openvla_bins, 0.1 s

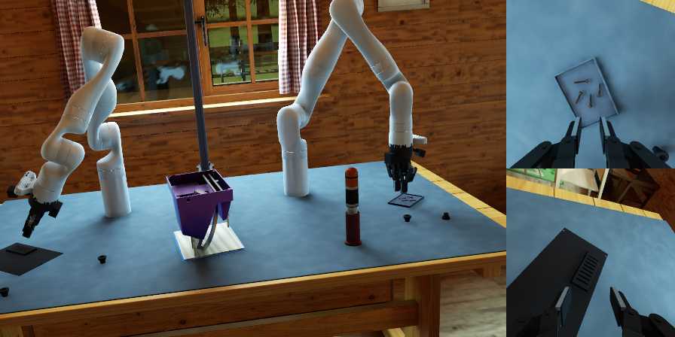R -658 169 1464, -50 69 52, 5 -58 81, 54. L 493 56 1643, 8 96 27, 41 22 -89, 26. Camera 599, -8 -96 -27

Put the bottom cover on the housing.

123 132 131 117 142 143 162 128 128 128 128 128 128 78
